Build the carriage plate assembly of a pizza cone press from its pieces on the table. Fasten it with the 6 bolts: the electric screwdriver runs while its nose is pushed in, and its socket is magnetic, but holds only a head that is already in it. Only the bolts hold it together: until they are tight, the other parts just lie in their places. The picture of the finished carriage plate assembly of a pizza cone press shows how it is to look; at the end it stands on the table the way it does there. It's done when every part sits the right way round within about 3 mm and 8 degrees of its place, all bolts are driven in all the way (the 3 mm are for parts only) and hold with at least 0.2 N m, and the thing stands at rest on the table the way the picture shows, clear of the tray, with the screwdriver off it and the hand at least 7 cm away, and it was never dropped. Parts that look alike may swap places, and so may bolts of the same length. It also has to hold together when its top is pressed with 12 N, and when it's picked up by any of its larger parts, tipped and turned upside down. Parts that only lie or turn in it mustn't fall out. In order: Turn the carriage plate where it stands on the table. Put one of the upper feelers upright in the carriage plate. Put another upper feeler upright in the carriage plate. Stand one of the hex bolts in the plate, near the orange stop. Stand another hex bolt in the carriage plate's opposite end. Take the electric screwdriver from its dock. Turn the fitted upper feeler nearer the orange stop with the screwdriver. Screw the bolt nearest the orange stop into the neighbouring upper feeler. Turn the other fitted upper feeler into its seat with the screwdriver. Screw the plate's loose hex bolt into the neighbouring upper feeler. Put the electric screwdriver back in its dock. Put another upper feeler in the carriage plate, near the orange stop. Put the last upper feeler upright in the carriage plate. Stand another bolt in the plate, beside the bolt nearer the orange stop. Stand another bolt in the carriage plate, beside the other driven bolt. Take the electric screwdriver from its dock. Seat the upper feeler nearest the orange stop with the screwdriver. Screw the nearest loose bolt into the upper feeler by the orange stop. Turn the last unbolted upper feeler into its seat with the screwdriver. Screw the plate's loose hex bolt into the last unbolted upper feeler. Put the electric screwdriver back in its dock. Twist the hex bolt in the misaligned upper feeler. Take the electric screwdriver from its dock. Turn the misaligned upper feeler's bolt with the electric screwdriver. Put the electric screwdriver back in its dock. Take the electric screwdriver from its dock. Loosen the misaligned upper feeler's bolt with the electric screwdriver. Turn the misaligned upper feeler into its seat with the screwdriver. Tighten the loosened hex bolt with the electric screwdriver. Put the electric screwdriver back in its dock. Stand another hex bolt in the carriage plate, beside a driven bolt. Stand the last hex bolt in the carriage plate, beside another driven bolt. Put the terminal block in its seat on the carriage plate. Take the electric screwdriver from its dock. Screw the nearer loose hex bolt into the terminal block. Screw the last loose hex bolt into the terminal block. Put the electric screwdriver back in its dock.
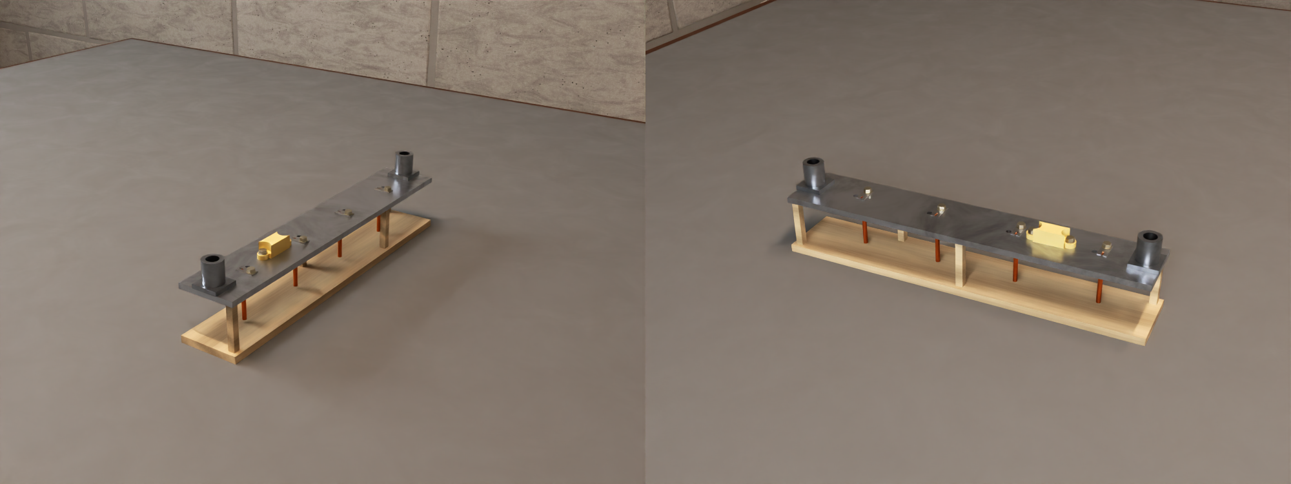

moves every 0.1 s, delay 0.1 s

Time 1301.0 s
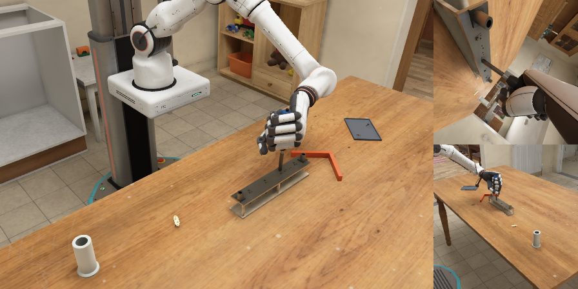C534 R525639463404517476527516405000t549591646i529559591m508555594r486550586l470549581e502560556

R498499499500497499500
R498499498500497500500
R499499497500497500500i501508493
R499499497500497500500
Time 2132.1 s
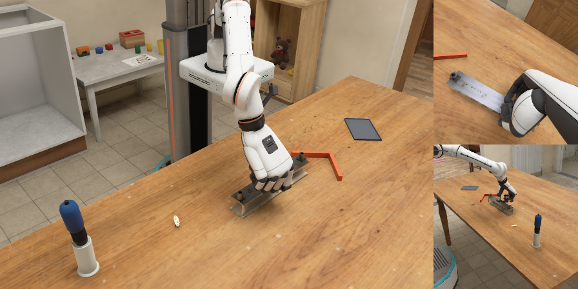C534 R534668454488594533564533430000t524552654i526582657m509562600r486558589l469556580e512564553

R493490495t500499500m499500503r500500503l501500502
R491493493l500500502
R492495494501500500500m500500503r500500503l500500502
R495497497i500500499m500500503r500499502l500499502
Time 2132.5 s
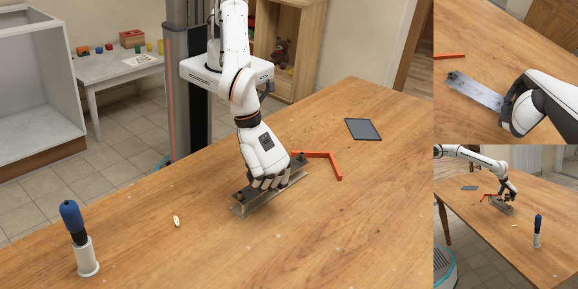C534 R531664451488594533564533430000t524551654i525582657m509561603r486558591l470556582e511565552

R498499500r500499502
hold
Rm500501501
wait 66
R500498501
R500496501
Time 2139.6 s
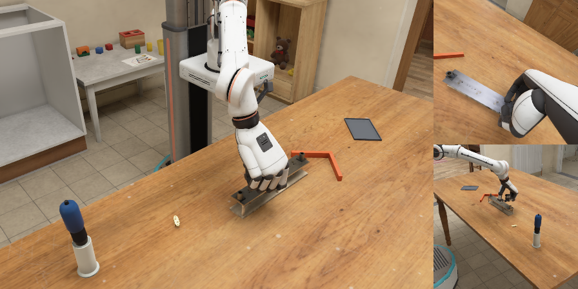C534 R530664451488593534564533431000t524551654i525583656m509562605r486557594l470555584e510567551

R499492500499500500500t500499500i500501500
R490485498498502500500
R478480495496504499500t500497500i500502500
R466483492494506498500
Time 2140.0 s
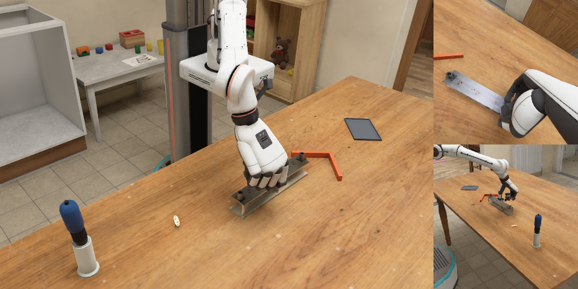C534 R529661450488594533563532429001t524551654i526584656m509562606r486557594l470555584e509565552

R457489490493508498500t500497500i499502500
R453494490492509498500t500497500i499503500
R452496491492509498500
R453497490492509499500t500497501i499503500
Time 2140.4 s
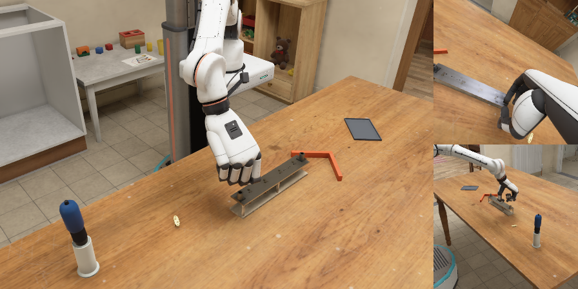C534 R511656444494597524555523420005t524547654i525586656m509562606r486557594l470555584e501561555

R454497488492509500500i500502500
R455498487491509500500i500501500
R454502487492509500500
R454509487493509501500
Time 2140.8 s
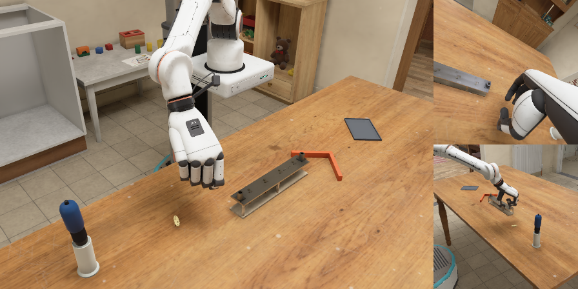C534 R491655438499599513544512411010t524544655i525589657m509562606r486557594l470555584e493560557

R458516487493508501500
R465524489494507501500
R473529491496506501500
R483528494497505500500
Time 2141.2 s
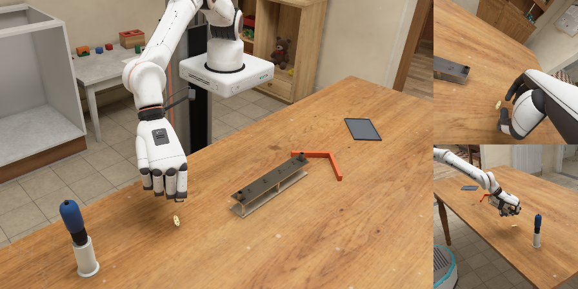C534 R472662432499600504532504406010t524544655i525589657m509562606r486557594l470555584e486566555

R491522497
R496513500499501501500
R500507500
hold
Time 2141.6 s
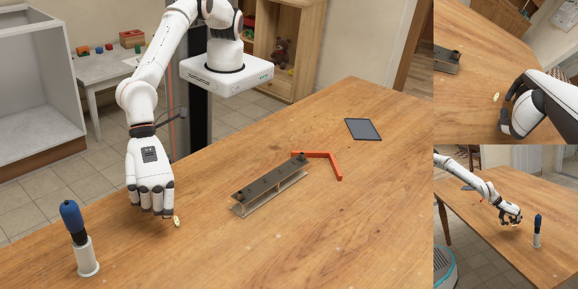C534 R466672430500600502528502404010t524544655i525589657m509562606r486557594l470555584e483572553

R501500501
hold
hold
hold
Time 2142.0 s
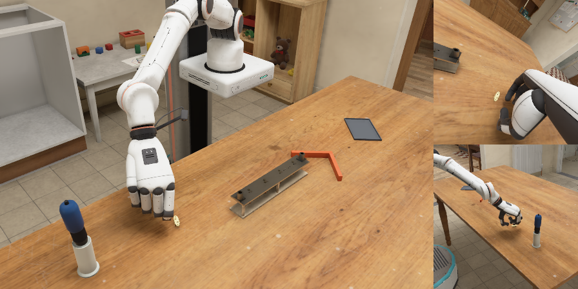C534 R466673430499600502528502404010t524544655i525589657m509562606r486557594l470555584e483572553

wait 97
R502500500
R504502499500499500500
R504507499
R503512499500499500500
R502513500
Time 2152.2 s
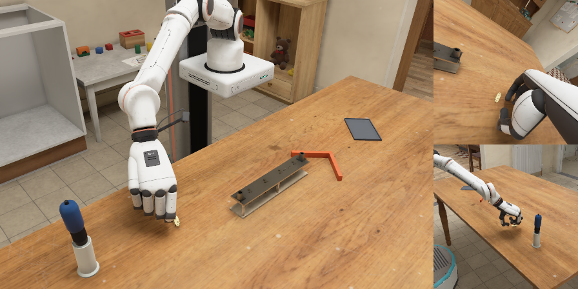C534 R467674429499600502529502404010t524544655i525589657m509562606r486557594l470555584e483573552

R501510501
R500505501
R500504502499500499500
R500504502
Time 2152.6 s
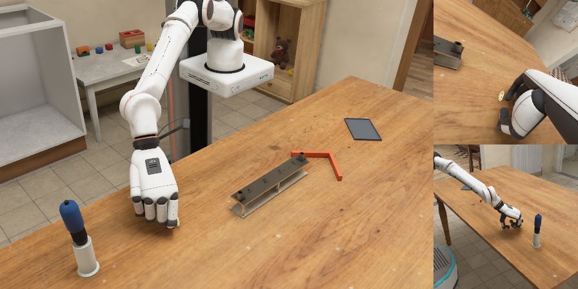C534 R468679429499600502529503404010t524544655i525589657m509562606r486557594l470555584e483576551

R500503501
hold
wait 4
Rt501501499
R501500502500499501500
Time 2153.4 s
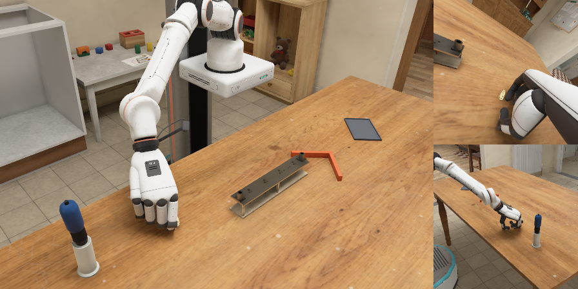C534 R468681429500600502530502404009t524544655i525588656m509562606r486557594l470555584e483577551

R502499502i499501501
R504499502
R504499502
R505498502t500500501
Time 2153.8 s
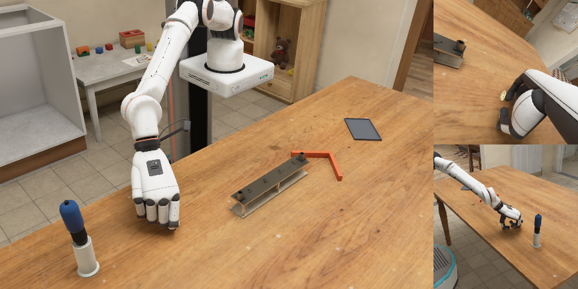C534 R469681429499600502530502405009t525545654i525588656m509562606r486557594l470555584e483576551

R505497502
R505496502
R504496502
R504495502
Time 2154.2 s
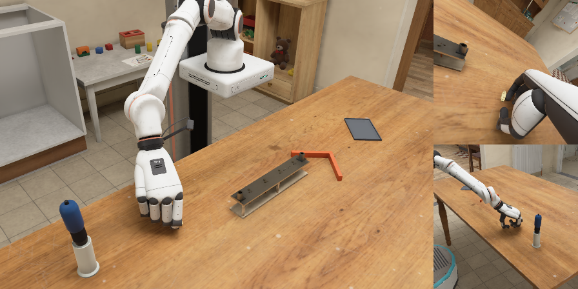C534 R471680430499600502530502405009t525545655i525589657m509562606r486557594l470555584e484575551

R504495502
R504496502
R503495502
R501492501
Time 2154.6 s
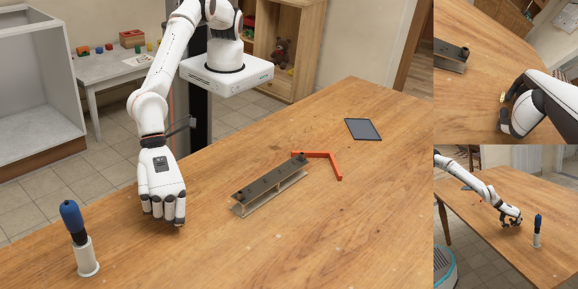C534 R472679430499600502530502405009t525545655i525589657m509562606r486557594l470555584e485573552

R499491501
R499493501
R500495501
hold
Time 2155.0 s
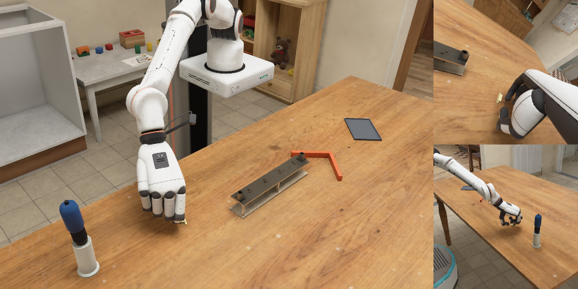C534 R472676430499600502530502405009t525545655i525589657m509562606r486557594l470555584e485571553

R500499501
hold
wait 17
R500496501
R500491501
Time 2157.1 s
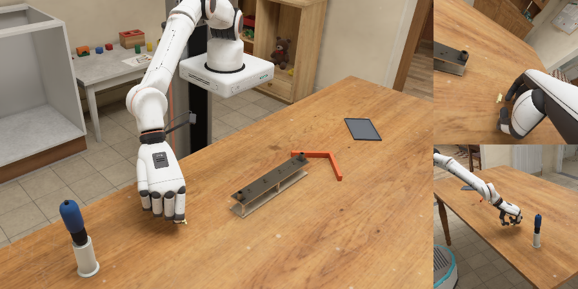C534 R472676430499600502530502405009t525545655i525589657m509562606r486557594l470555584e485571553

R497488500501500500500
R490489498
R489494498
R495501499
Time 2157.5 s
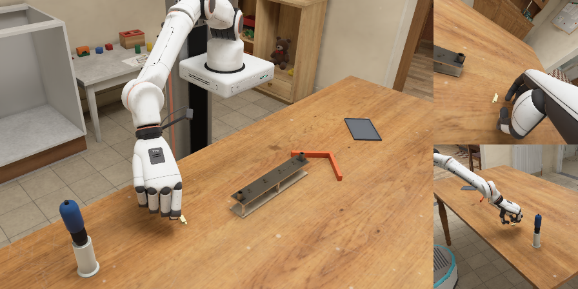C534 R470672430499600503530503405009t525545655i525589657m509562606r486557594l470555584e485571553

R499504500
R500502501
hold
hold
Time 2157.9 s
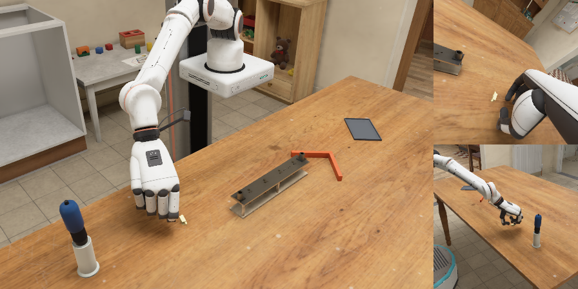C534 R469673429499600503530503405009t525545655i525589657m509562606r486557594l470555584e484573552

hold
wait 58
R502500502499498500500
R504502502499496500500
R505506503500494499500
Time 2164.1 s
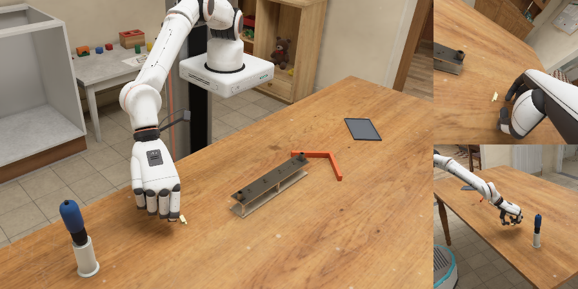C534 R469673429499600502532502405009t525545655i525589657m509562606r486557594l470555584e484573552

R506510503500493499500
R504511503500495500500
R502508501499498500500
R500506501
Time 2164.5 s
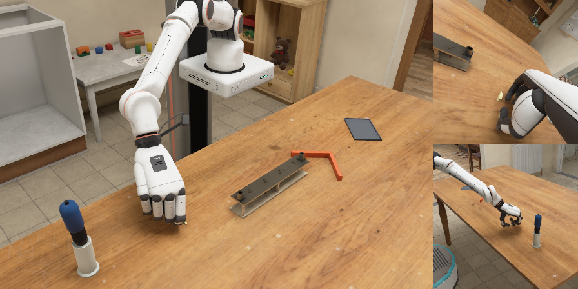C534 R472678430499600502540502408009t525545655i525589657m509562606r486557594l470555584e483576551

R499506502
R500503501
R500501501
hold
